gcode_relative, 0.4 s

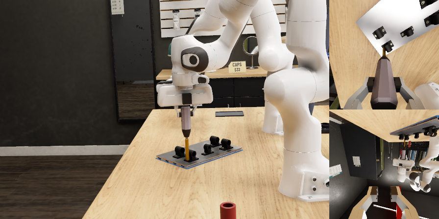R 505 -406 185, 24 95 -18, -97 24 0, 22. L 437 101 197, 0 -1 -100, -97 -24 0, 33. Camera 285 1829 600, 13 -97 -22, -99 -12 -5

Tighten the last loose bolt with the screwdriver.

T2 G91 G1 X1.3 Y0.8 Z25.7 A0.0 B0.0 C0.0 S22.7
